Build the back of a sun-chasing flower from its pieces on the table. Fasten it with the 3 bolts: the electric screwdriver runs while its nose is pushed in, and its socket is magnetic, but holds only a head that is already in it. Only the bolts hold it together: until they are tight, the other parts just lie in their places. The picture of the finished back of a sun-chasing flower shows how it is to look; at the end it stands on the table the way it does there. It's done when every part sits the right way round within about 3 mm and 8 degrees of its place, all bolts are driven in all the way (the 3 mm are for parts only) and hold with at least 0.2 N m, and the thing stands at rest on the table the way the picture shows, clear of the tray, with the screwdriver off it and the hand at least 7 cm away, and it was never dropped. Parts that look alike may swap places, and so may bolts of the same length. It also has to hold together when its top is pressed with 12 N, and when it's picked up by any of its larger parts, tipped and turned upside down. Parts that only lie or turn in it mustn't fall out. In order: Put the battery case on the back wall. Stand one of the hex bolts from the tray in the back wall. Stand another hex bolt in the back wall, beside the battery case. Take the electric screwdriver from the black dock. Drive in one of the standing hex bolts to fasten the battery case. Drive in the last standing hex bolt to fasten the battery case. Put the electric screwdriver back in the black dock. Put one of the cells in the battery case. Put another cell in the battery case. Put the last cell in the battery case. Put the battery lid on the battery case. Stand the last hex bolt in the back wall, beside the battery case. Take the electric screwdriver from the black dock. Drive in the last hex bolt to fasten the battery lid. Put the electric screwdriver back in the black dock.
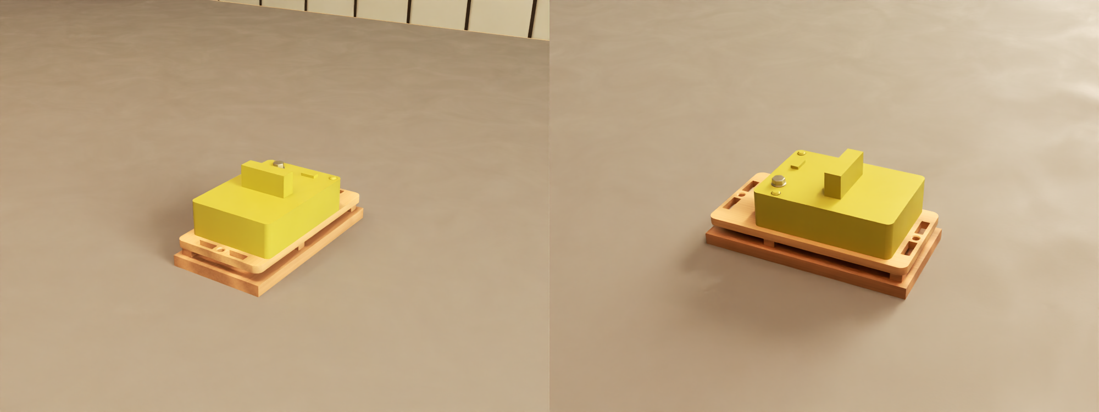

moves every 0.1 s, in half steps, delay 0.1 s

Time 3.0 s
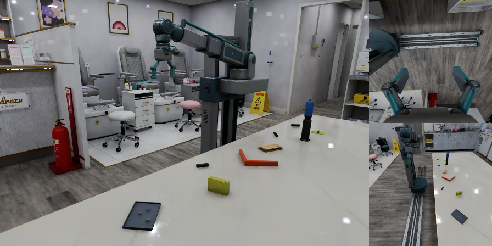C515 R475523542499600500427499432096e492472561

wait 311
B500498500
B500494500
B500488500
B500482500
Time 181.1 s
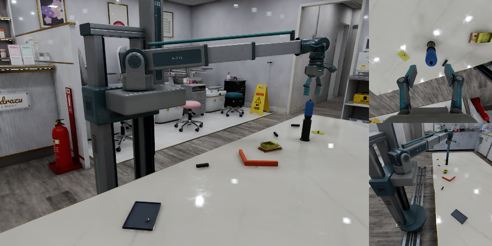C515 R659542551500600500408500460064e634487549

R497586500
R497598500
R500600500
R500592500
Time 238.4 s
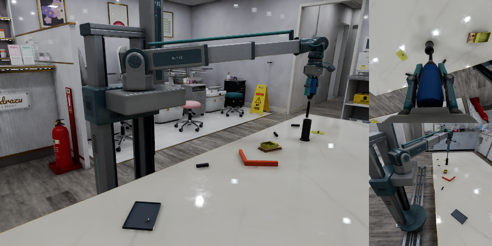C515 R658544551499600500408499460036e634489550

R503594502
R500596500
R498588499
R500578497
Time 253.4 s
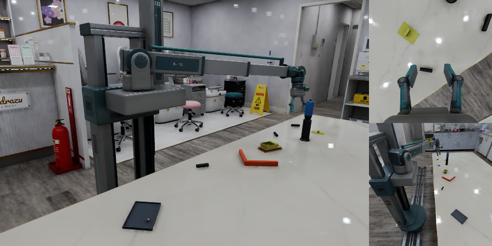C515 R671577608502597474401499490062e647521613

R510574554494508498500
R505562532496504499500
R503548515
R502534504
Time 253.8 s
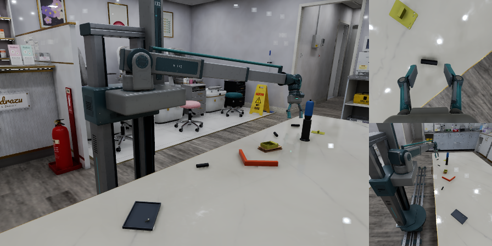C515 R673589618501595470400500495062e650532625

R503522500
R503512500
R502508501
hold
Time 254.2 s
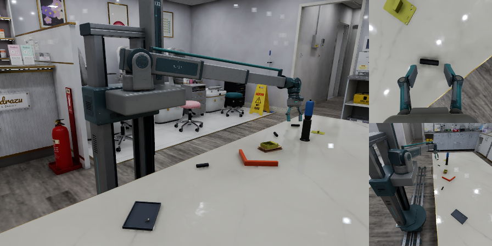C515 R674594619501595469400500495062e650536626

hold
R500500500
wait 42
R500498500500496500500
R498496499500484500500
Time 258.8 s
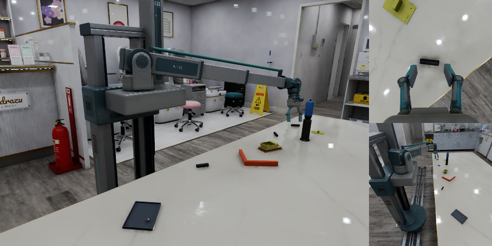C515 R674594619501595469400500495062e650537626

R497492498500462500500
R495488496500432500500
R491488495500404500500
R489490494500382500500
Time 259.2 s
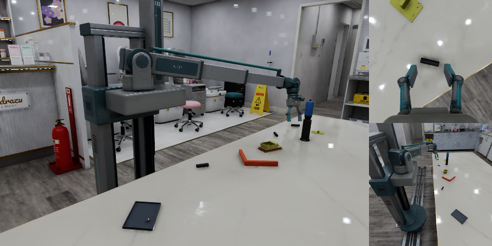C515 R673593619508595470404500473062e645535625

R488494493500370500500
R489498488500362500500
R491500485501360498500
R494500482501360498500
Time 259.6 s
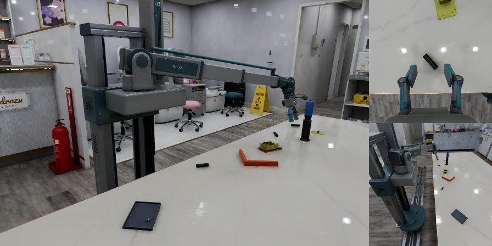C515 R672592618523595480436500424062e636535619

R495500483501360498500
R500500484500360497500
R502500484498358499500
R507498485498358499500
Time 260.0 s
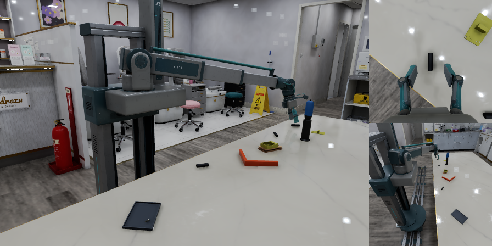C515 R671592615530595505515500401062e631535602

R510498485500360500500
R512500489501362498500
R512502492503374500500
R509506495503396500500
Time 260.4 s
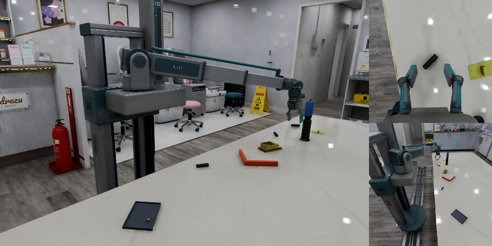C515 R673592613521595521572499431062e636534593

R508510496500424500500
R504512498500454500500
R503510500
hold
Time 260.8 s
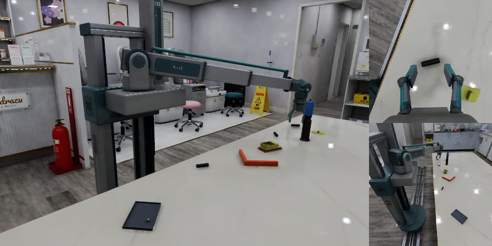C515 R674594613509595529596500473062e645536589

R500504500
hold
hold
hold
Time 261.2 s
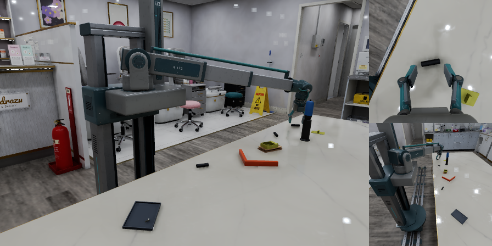C515 R674594613508595530597500476062e645537589

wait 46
R500502500500498500500
R500504500497492500500
R503508500494484501500
R503512500493476502500
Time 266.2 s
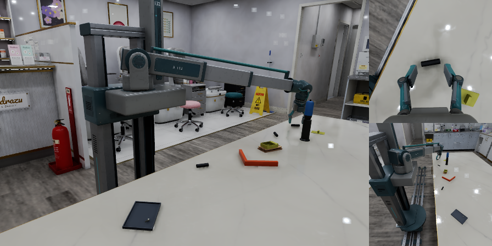C515 R674595613507595529597499477062e646537589

R503516500493476502500
R503518500
R500516500497490500500
R500512500
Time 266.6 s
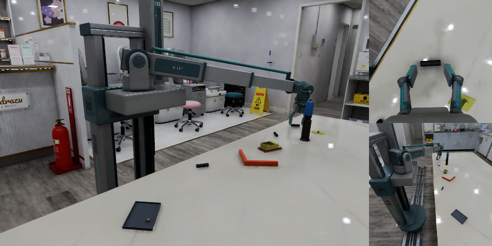C515 R674597613503596527599500489062e649539590

hold
hold
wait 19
R500500500500500500482
hold
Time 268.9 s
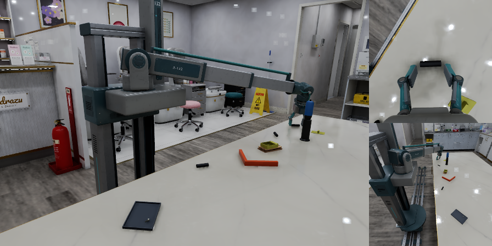C515 R674598613503596526599500490062e649539590

hold
hold
hold
hold
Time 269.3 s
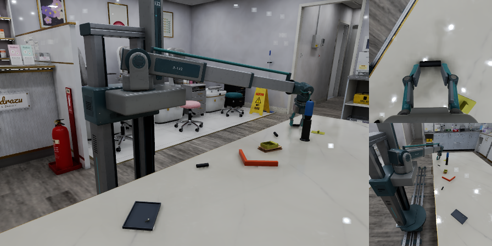C515 R674598613503596526599500490048e649539590

R500502500500500500495
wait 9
R500498500
R500492500
R500482500
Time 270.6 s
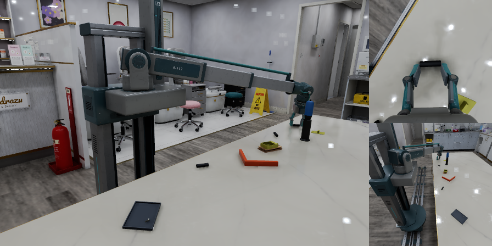C515 R674598613503596527599499490048e649540590

R500466500
R500458500
R500460500
R500470500
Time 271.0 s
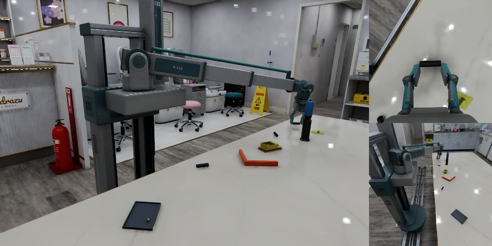C515 R674594613503596526599500490048e649536590

R500482500
hold
hold
hold
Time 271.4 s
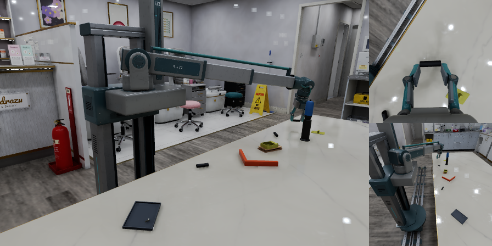C515 R674590613503596526599500490048e648532590

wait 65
R495500496498504499500
R490498487497510500500
R478496473497522500500
R463494453494536501500
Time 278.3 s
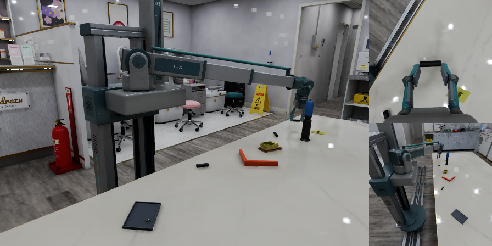C515 R674590612504597526599499487048e648532590

R445492431490552503500
R429490413489566504500
R419490402488576506500
R414492396488580506500
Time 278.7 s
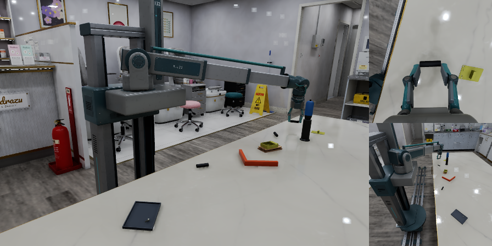C515 R664589599509598518589500455048e634530582

R413494395488582508500
R414492390490582510500
R414490390490584513500
R414488393490584513500
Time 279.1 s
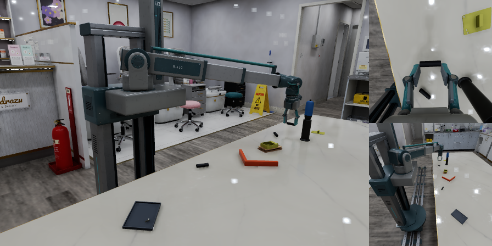C515 R652588584511599510566500425048e622529574

R413490395492584514500
R415490394493584512500
R415490391496584515500
R415490391496582515500
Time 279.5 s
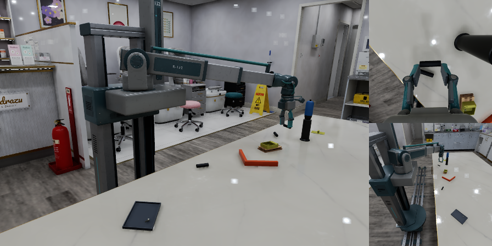C515 R638586567506600502526500403048e611527563

R417488393499582514500
R420488392500582516500
R424486393503584515500
R425488392503584515500
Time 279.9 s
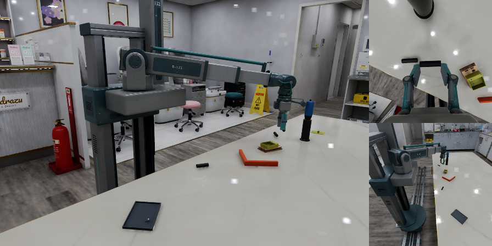C515 R624584548498600501476500403048e600524546

R425488392504584514500
R421490391506584512500
R421490391508582512500
R422492392510580510500
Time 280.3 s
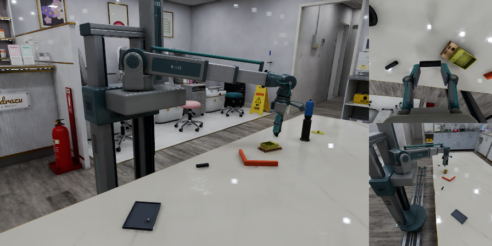C515 R611583531492599507435500424048e590523528

R432498400508574509500
R440508414507564508500
R456518437506548505500
R471524459505532504500
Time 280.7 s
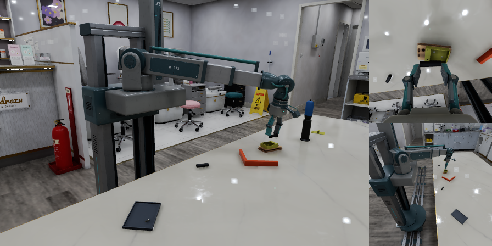C515 R601583517492599514412500452048e581524513

R485524478
R493520487
R497516495
R500510497
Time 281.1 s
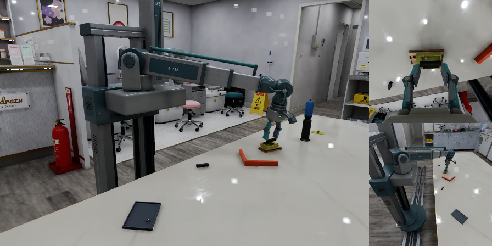C515 R599587514492598516409500458048e579526509

R500506500
hold
R500502500
hold
hold
